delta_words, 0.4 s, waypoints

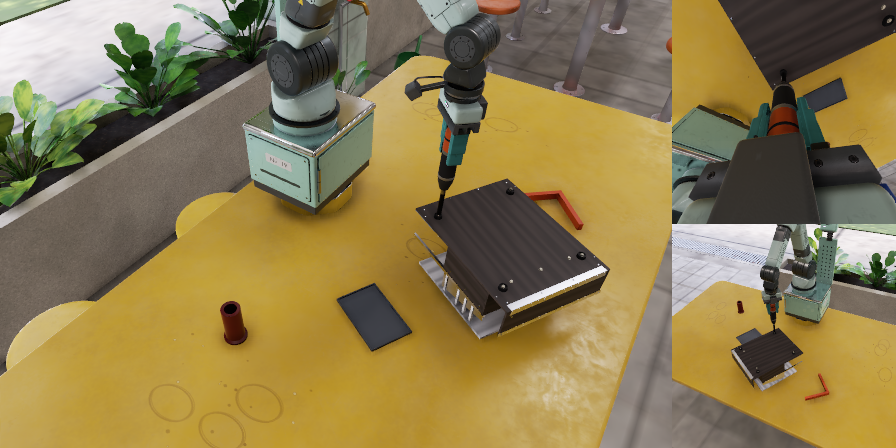R 222 603 851, -1 100 1, 16 1 -99, 34. Camera 911, 0 68 73, 100 0 0

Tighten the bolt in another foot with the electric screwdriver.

R left 1 away 1 ccw 1 close 34
